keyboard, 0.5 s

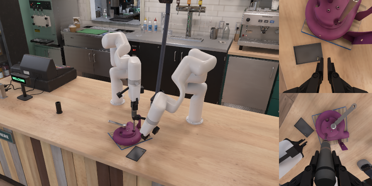R -29 708 1266, -1 100 -1, -31 1 95, 32. L 39 855 1154, -25 93 29, 63 -7 78, 10. Camera 962, 0 44 90, 100 0 0

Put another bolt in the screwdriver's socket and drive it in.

R> x32 L> a1 f14 s19 k13 q3 l14
